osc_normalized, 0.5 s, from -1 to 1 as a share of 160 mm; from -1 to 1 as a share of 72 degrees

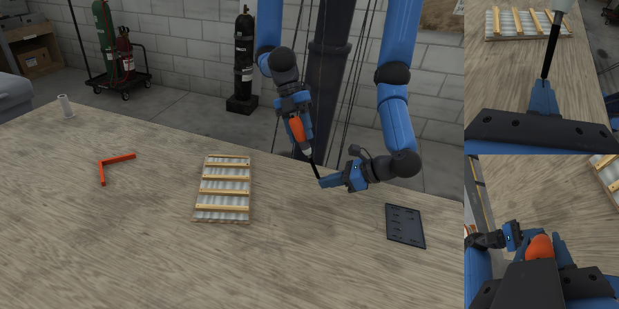R 496 52 214, 33 46 -83, 0 -88 -48, 39. L 498 142 77, 0 -81 -59, -100 0 1, 2. Base. Camera 1239 183 665, -74 -35 -58, -43 90 1

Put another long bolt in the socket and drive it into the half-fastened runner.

[-0.004, 0.020, -0.042, 0.000, 0.000, 0.000, 0.98, 0.000, 0.000, 0.000, 0.000, 0.000, 0.000, 0.99, 0.000, 0.000, 0.000]
